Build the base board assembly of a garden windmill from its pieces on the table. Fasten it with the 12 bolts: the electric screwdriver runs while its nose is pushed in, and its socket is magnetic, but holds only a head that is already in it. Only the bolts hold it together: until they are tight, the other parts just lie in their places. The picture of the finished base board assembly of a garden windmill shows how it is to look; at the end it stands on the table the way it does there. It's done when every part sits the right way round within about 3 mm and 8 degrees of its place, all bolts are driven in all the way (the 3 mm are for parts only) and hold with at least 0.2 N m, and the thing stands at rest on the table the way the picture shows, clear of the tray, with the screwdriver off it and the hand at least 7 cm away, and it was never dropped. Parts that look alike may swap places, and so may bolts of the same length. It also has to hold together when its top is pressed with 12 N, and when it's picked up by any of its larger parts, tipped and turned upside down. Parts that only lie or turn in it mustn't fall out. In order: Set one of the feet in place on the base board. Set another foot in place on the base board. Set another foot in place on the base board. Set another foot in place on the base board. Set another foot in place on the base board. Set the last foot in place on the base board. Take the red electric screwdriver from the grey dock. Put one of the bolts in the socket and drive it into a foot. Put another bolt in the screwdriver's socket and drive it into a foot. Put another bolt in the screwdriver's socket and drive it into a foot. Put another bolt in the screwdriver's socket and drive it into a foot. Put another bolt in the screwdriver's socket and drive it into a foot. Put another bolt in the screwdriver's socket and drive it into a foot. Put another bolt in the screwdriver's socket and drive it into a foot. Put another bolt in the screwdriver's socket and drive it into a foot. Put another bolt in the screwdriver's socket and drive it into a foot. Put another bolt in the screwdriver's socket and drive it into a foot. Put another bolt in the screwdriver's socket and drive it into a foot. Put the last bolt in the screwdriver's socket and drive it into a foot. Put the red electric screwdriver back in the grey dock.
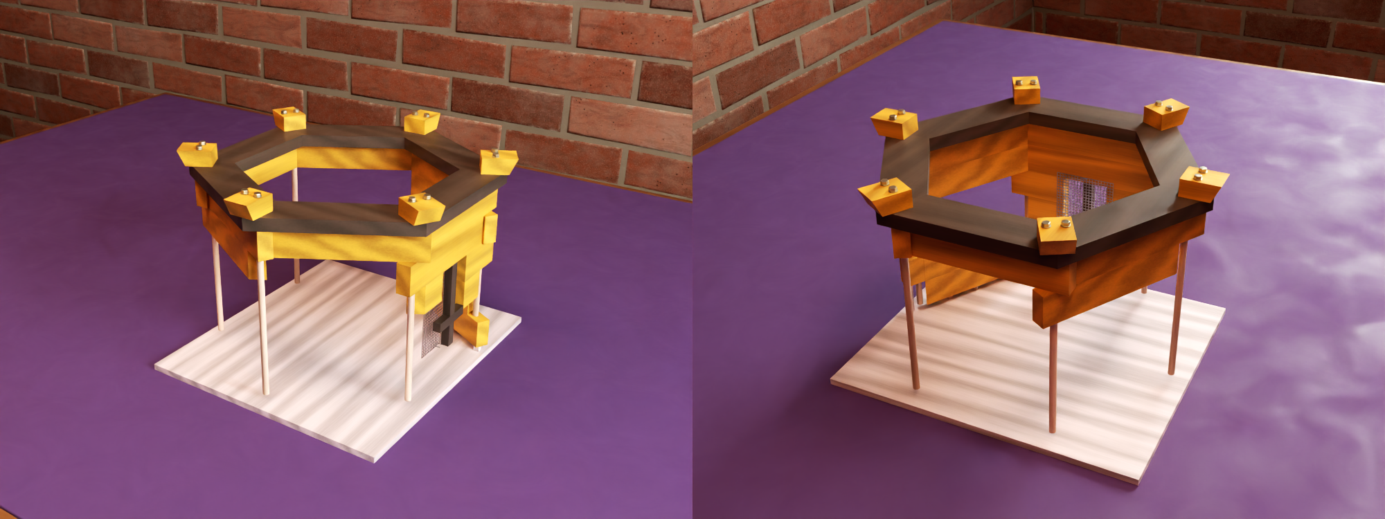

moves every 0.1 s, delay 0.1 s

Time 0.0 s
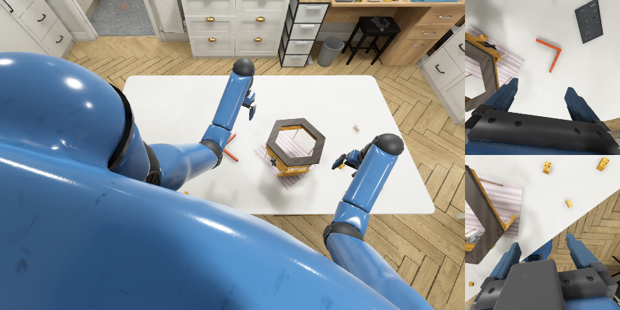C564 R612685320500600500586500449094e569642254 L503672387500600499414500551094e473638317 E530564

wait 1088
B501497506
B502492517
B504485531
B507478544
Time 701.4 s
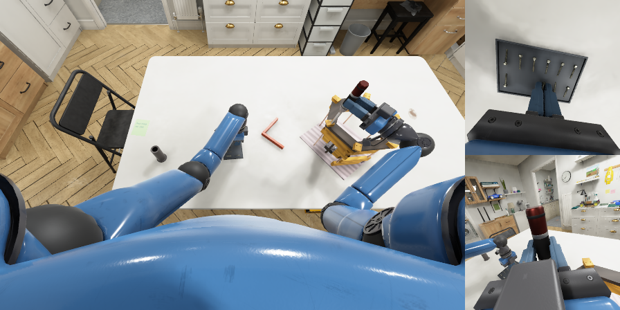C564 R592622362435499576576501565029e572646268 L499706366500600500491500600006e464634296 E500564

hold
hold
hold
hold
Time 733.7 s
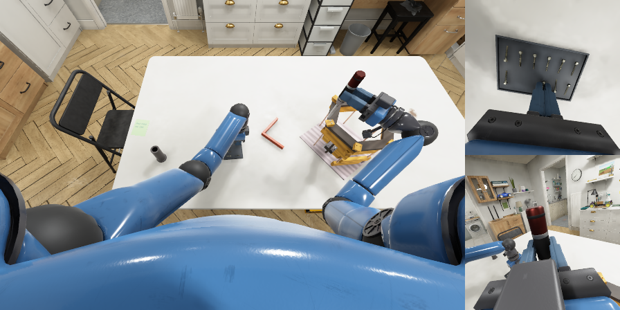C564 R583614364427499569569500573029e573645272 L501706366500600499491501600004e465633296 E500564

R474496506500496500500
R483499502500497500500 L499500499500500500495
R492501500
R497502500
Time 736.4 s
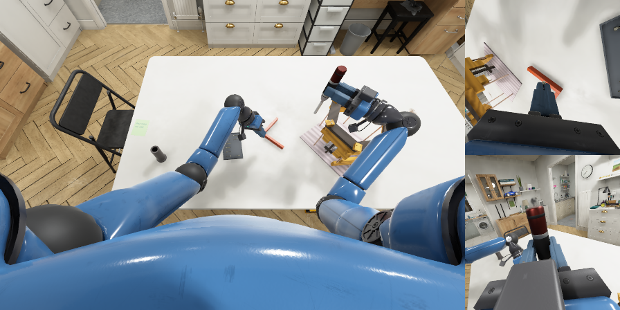C564 R571613366423500564564500577029e570645273 L529685365558581495429553546002e462635295 E500564

L524485498480478486500
L523485498479479486500
L523485499478480486500
L522486499477481486500
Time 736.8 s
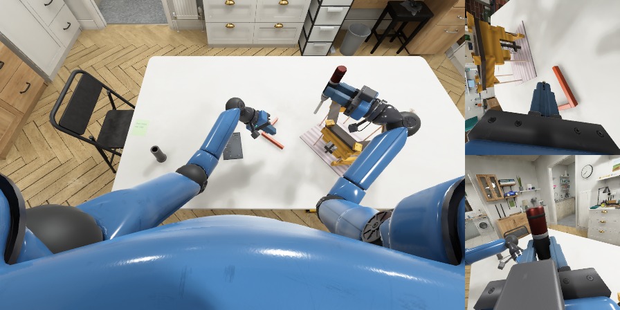C564 R571613366423500564564500577029e569645273 L542677365577564497436577497002e462636294 E500564

L521486500476482487500
L521485500476483487500
L522484500475484487500
L522485499474484487500
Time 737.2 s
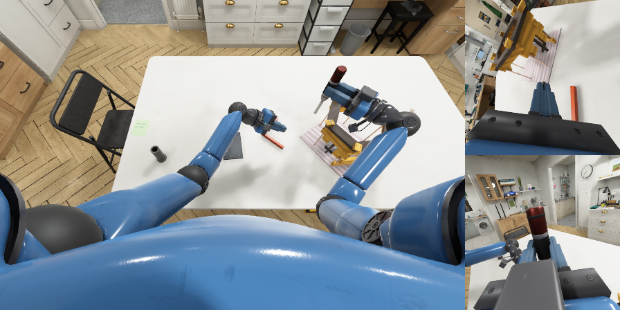C564 R571613366423500564564500577029e569645273 L551671365589546500459578453002e463636293 E500564

L521485500474485487500
L520486499474486487500
L520485500473487487500
L519486500472488487500
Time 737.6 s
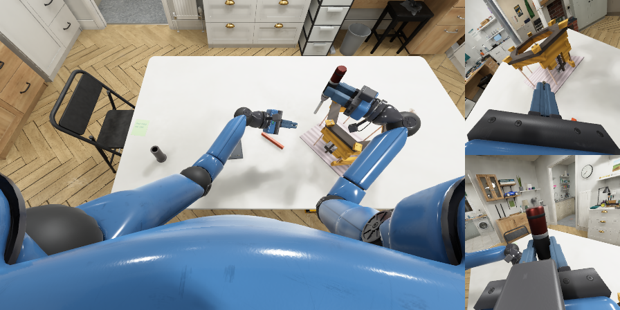C564 R571613366423500564564500577029e569645273 L561665365595529506488557419002e466636292 E500564

L519486500473489487500
L517486500475490488500
L515486499478491490500
L510486499484494492500
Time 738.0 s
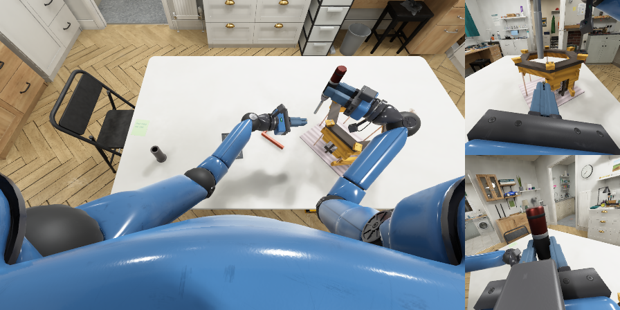C564 R571613366423500564564500577029e569645273 L569659365598515513511519402002e469635291 E500564

L506487499490496495500
L502491500495498498500
L501494500
hold
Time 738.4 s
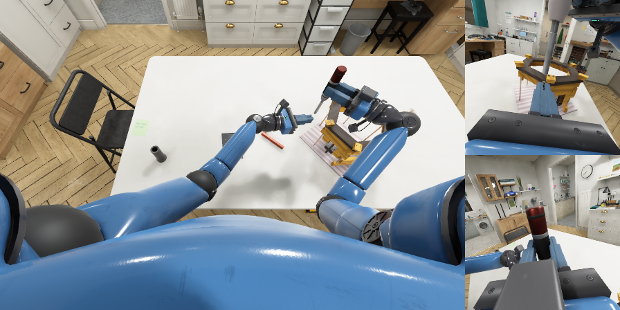C564 R571613366423500564564500577029e569645273 L573654365598510518518500402002e469636289 E500564

hold
hold
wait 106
L500498500
L501497501
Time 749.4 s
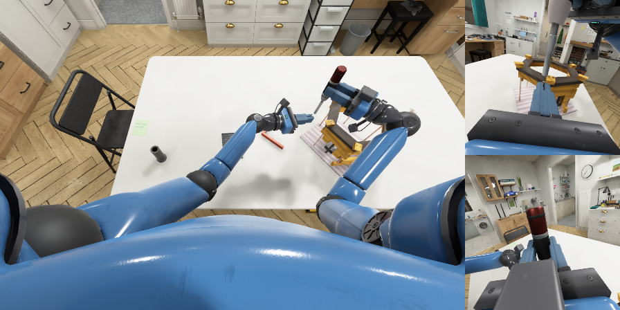C564 R571613366423500564564500577029e569645273 L573653365598510518518500402002e470636289 E500564

L502496501
L501496500
L500495500
L500496499
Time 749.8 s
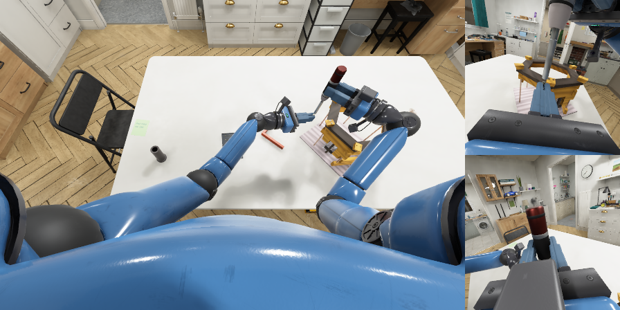C564 R571613366423500564564500577029e569645273 L573652365598510518518500402002e470635290 E500564

L500497499
L500497499
L500496500
L500496500
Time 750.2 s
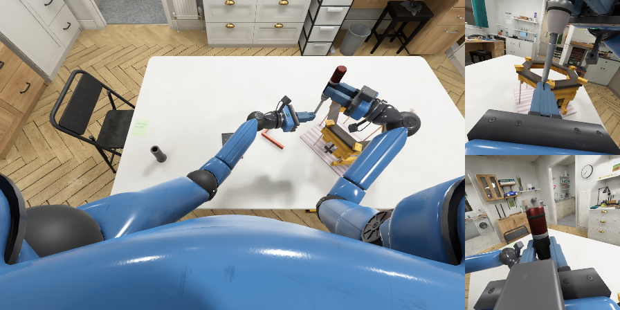C564 R571613366423500564564500577029e569645273 L573650365598510518518500402002e470636290 E500564

L500496500
L500495500
R499500499 L500495500500500499500
L500495500
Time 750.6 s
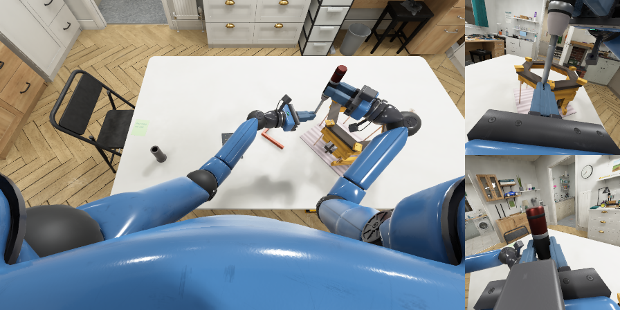C564 R571613366423500564564500577029e570645273 L573649365598511518518500402002e470636289 E500564

L500495500
L500494500
hold
hold
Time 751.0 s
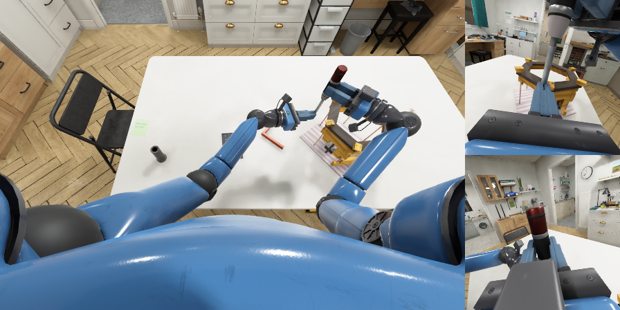C564 R571612366423499564564499577029e569645273 L573649365598510518518500402002e470636290 E500564

hold
hold
L500498499
L500499499
